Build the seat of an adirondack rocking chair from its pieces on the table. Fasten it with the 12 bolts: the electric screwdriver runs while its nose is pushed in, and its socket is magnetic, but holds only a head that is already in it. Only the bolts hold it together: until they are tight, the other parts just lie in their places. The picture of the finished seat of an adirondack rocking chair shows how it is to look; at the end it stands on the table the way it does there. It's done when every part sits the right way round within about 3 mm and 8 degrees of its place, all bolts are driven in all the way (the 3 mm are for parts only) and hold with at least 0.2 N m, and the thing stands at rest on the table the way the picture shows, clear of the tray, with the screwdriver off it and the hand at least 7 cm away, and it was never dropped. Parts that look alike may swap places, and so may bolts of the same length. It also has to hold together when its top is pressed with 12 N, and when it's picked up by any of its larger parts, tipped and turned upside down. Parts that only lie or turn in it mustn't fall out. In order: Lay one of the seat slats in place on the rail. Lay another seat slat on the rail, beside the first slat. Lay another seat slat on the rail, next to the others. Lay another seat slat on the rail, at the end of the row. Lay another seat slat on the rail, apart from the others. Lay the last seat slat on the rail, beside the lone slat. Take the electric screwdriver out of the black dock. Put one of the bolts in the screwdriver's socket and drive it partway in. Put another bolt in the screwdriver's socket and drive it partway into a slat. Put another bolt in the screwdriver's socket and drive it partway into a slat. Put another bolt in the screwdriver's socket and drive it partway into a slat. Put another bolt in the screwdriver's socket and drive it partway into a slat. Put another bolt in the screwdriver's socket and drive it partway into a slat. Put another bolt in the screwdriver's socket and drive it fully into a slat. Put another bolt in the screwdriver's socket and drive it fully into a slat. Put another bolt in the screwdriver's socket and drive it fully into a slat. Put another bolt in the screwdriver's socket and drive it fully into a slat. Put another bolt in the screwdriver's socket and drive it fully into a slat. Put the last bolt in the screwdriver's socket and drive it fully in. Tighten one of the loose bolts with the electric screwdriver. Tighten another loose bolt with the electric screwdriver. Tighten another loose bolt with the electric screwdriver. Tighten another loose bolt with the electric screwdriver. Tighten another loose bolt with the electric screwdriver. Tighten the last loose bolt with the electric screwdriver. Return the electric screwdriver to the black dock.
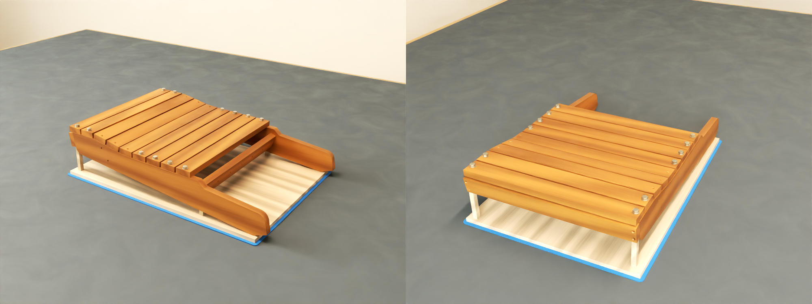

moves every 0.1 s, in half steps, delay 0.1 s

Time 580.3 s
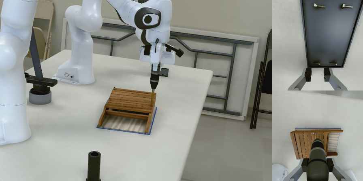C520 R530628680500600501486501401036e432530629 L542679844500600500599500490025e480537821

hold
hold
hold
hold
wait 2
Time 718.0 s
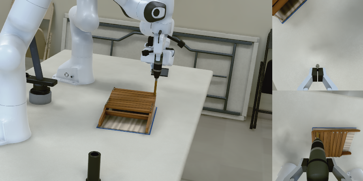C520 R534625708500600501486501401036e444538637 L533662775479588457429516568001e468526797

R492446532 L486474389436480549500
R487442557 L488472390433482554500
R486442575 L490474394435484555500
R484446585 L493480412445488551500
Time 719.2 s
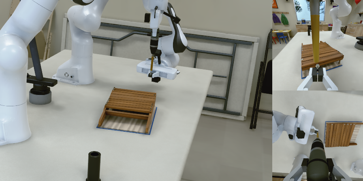C520 R529605735500600501487501401036e446544648 L528654735457507410410500544001e497547814

hold
hold
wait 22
L500500500500500502509
L500498500
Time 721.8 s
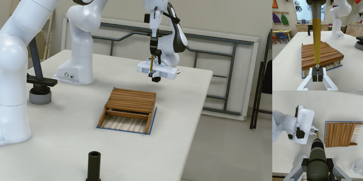C520 R529605735500600501487501401036e445544648 L528653735457507410410500543001e497547813

L498494498
L500492496
L500492498
L500492500
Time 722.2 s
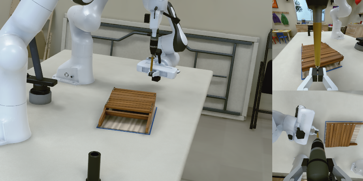C520 R529605735500600501487501401036e445544648 L528652734457507410410499544002e496547813

L500492500500500500509
L500492500
L500490500
L500488500
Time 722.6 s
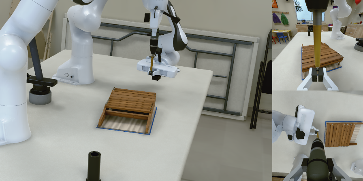C520 R529604735500600501487501401036e445544648 L528651735457507410410499543003e495545813

L500488500500500500509
hold
L498494500498500500500
L500500500
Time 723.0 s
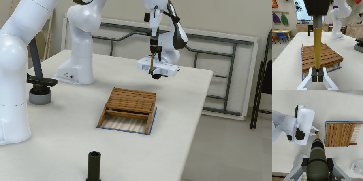C520 R529604735501600501487501401036e445544648 L528650735457507410410499543003e494544812

L500506500
hold
hold
hold
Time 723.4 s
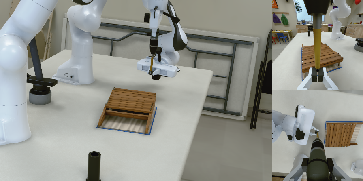C520 R529604735500600501487501401036e445544648 L528650735457506410410499543003e495545813

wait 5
L500494500
L500492502
L502492502
hold
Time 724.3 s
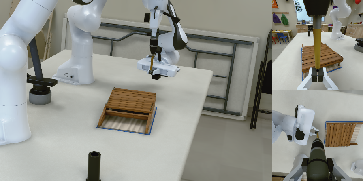C520 R529604735500600501486501401036e445544648 L528650735457507410410499543003e494545812

L500496500
L500500500
L500504500
L500504500
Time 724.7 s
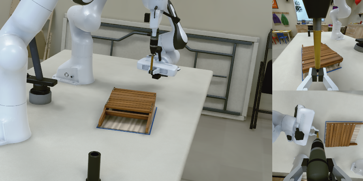C520 R529604735501600501487501401036e445544648 L528650735457507410410499543003e494544812

hold
L500500500
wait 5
L500500500500500500514
L500500500500500500511
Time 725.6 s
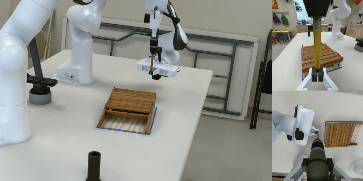C520 R529605735500600501487501401036e445544648 L528650735457506410410499543003e495545813

hold
hold
hold
hold
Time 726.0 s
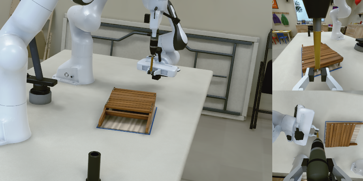C520 R529605735500600501487501401036e446544648 L528650735457506410410499543014e495545813

hold
hold
hold
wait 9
R498498496 L502498504
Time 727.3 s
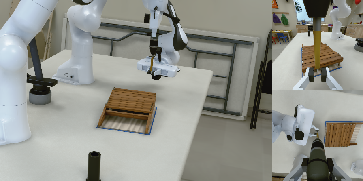C520 R529605735500600501487501401036e445544648 L528650735457506410410499543014e495545813

R493496486 L505494512
R497498472 L511488523e491496513
R506510456 L520482539
R517526441 L527476551
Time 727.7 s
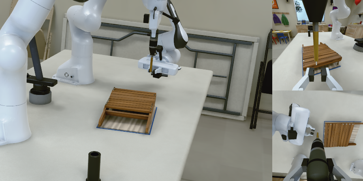C520 R528605731501600501487501401036e444542646 L530649738457506410410499543014e494544814

R528534430 L531472556
R529534436 L529472559
R524528453 L529474559
R515520471 L525476553
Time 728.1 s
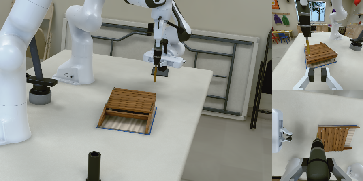C520 R534613717500600501487501401036e443539640 L536643751457507410410499543014e491543817

R509514485 L520480545
R504512496 L516484533
R500510500 L511490521
R500506500 L509494514
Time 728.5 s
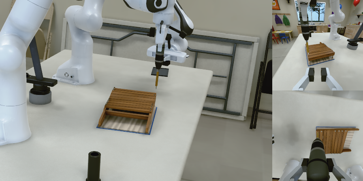C520 R535616715501600501486501401036e444539639 L540639759457507410410499543014e489542819

L507496510
L502498506
hold
L500500500
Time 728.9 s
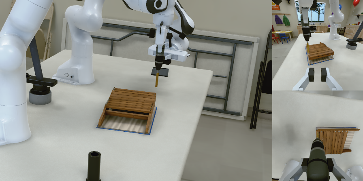C520 R535617715501600501487501401036e444540639 L541638761457506410410499543014e489542820

hold
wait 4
R500500500
R498504500
R498510500
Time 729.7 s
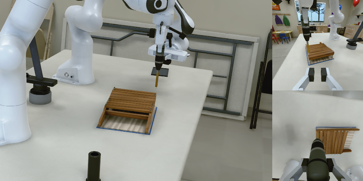C520 R535617715501600501486501401036e444540639 L541638761457506410410499543014e489542820

R498512500
R498512500
R498508500
R500504500
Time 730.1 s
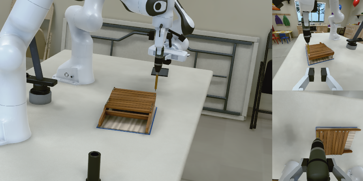C520 R535620715501600501486501401036e445540639 L541638761457506410410499543014e489542820

R500502500
R500502500
R500504500
R500504500
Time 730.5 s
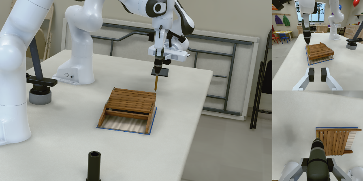C520 R535621715501600501486501401036e445540639 L541638761457506410410499543014e489542820

hold
hold
hold
hold
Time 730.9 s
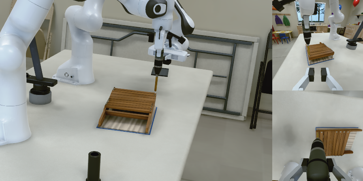C520 R535622714500600501486501401036e445540640 L541638761457506410410499543014e489542820

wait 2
R500498500
R500500498
R500502496
R500502496
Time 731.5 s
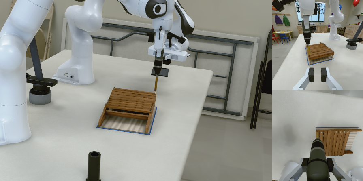C520 R535622714500600501487501401036e445540639 L541638761457506410410499543014e489542820

R500502498
R500502498
R500502498
R500502500
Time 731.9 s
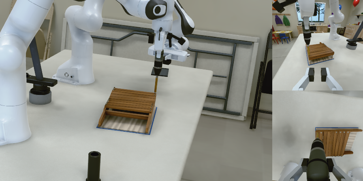C520 R535623714501600501486501401036e445540639 L541638761457506410410499543014e489542820

hold
hold
R500500500
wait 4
R500500502
R500500504
R500500506
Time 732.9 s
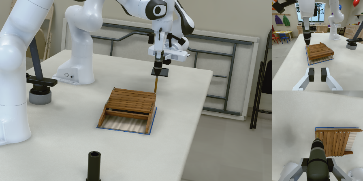C520 R535623714500600501486501401036e445540639 L541638761457506410410499543014e489542820

R500500506
hold
hold
hold
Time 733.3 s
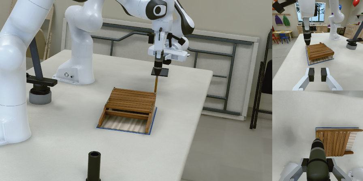C520 R535624715500600500486500401036e446541640 L541638761457506410410499543014e489542820

R500500498
hold
hold
hold
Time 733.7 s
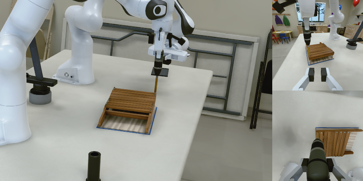C520 R535624714501600500487500401036e445541640 L541638761457506410410499543014e489542820

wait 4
R500504500
R500506500
R500510498
hold
hold
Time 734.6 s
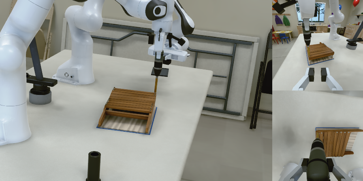C520 R535624714501600501487501401036e446541640 L541638761457506410410499543014e489542820

hold
R498508500
hold
hold
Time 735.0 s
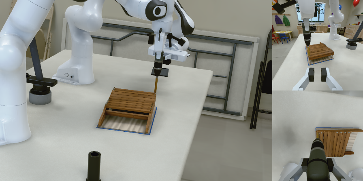C520 R535624714501600501486501401036e446541640 L541638761457506410410499543014e489542820

hold
hold
hold
hold
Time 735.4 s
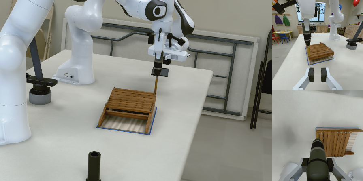C520 R535624714501600500487501401036e445541640 L541638761457506410410499543014e489542820

hold
hold
hold
hold
